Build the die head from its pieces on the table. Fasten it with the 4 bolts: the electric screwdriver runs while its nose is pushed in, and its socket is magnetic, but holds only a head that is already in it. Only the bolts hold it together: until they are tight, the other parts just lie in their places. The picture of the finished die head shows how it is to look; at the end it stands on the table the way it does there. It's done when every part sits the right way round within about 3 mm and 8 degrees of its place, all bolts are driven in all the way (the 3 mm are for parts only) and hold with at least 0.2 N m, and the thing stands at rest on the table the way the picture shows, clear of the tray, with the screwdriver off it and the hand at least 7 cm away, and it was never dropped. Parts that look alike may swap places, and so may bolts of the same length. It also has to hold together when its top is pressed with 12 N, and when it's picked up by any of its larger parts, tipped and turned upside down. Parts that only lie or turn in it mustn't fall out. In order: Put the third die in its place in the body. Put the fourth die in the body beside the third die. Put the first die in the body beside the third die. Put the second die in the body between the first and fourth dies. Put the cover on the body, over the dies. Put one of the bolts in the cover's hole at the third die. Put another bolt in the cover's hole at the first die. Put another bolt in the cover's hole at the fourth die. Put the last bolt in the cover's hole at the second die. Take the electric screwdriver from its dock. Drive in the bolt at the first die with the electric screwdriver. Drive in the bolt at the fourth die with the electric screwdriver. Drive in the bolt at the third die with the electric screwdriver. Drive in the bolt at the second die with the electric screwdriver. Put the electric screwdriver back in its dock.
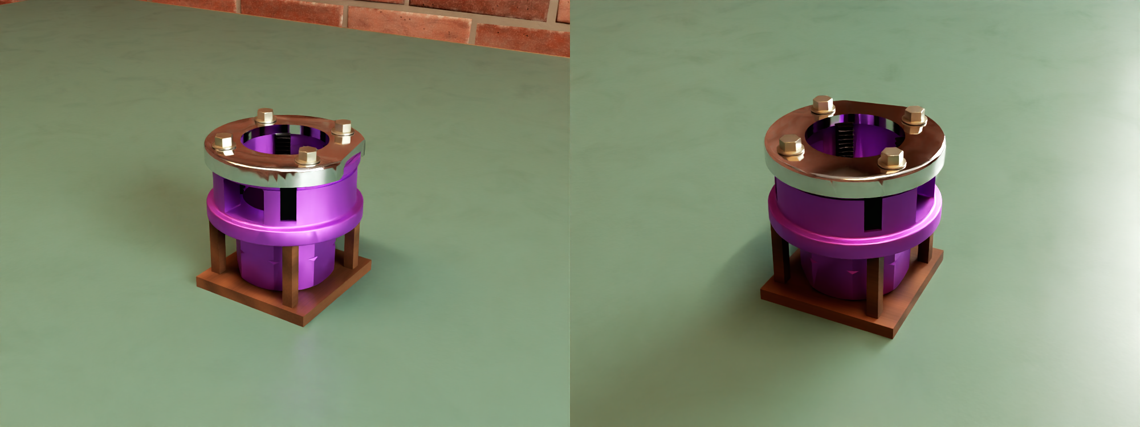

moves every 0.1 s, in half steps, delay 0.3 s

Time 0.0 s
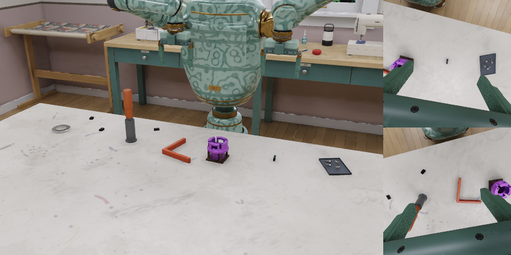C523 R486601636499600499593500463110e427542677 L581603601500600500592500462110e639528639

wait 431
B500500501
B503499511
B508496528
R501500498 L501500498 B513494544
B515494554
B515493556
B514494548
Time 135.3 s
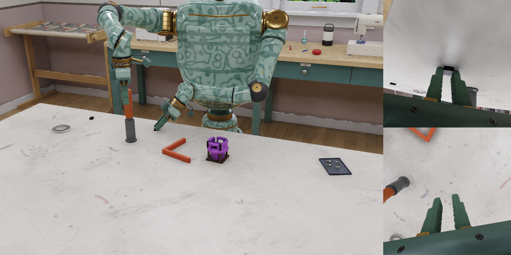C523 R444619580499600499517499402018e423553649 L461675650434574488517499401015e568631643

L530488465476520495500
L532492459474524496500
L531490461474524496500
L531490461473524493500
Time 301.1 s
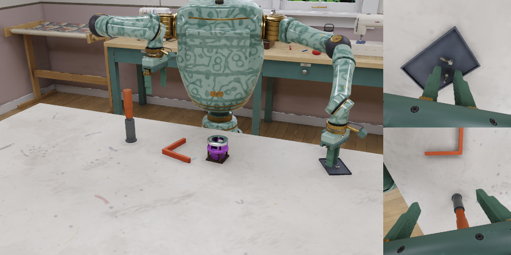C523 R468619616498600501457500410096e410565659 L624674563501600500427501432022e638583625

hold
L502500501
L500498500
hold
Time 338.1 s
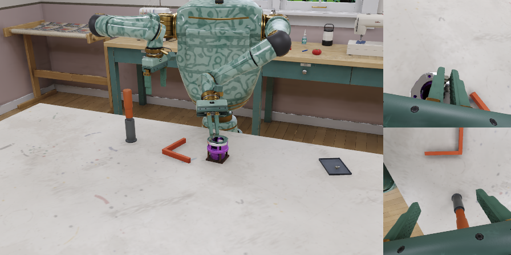C523 R468619616498600501457500410096e410565659 L522649575507566425400500490011e580575609

L510502496
L510502496
L512502498
L512500498
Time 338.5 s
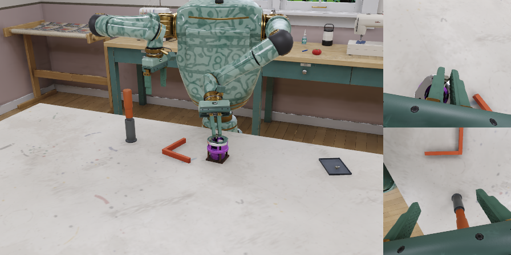C523 R468619616498600501457500410096e410565659 L524649575507566425401499490011e581574609

L510500497
L510500497
L512502498
L510504497
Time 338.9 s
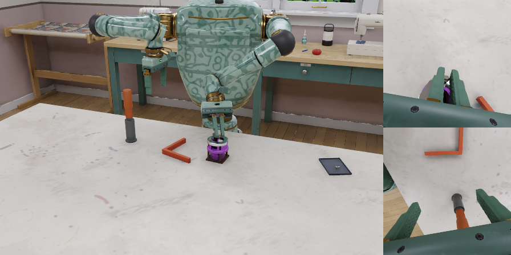C523 R468619616498600501457500410096e410565659 L527650574508566425401500490011e583574609

L505506498
L503508497
L503508497
L503508499
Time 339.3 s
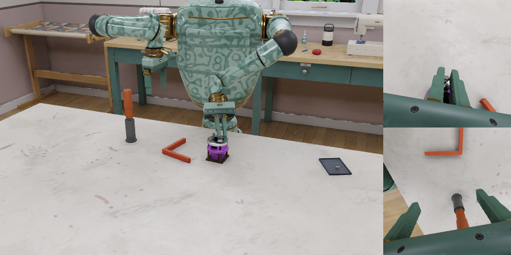C523 R468619616498600501457500410096e410565659 L528651573507566425401499490011e585575609

L502504501496500500500
L500502500491500501500
L499500502483500499500
L500498504473500498500e486532503
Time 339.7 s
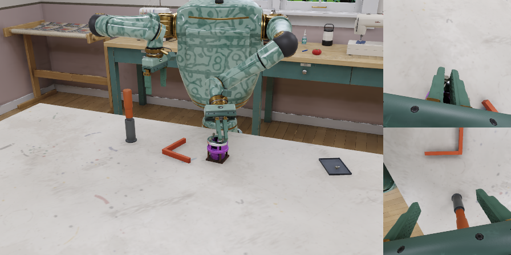C523 R468619616498600501457500410096e410565659 L529653572508566425401499490011e585576609

L500498506467500495500e489550506
L500498506467500495500
L500500506468500498500e489552511
L500500506468500498500e497562512
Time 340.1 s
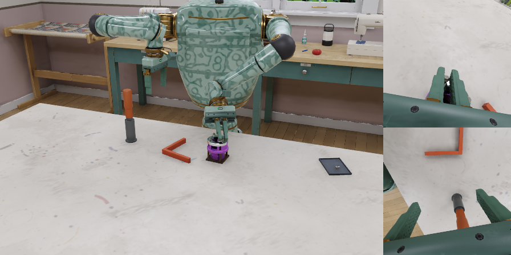C523 R468619616498600501457500410096e410565659 L529653573508555417401499490011e583580609

L498500506469500496500
L498500506473500498500
L498502504481500499500
L501504503490500498500
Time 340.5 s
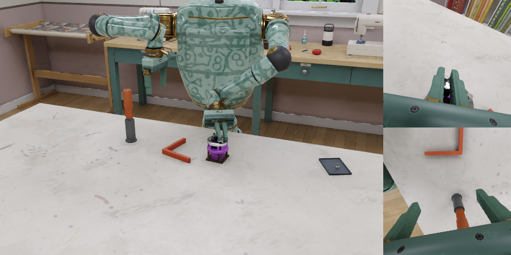C523 R468620616498600501457500410096e410565659 L529653574509531405401499490011e580594612

L501504503
hold
L500500500
hold
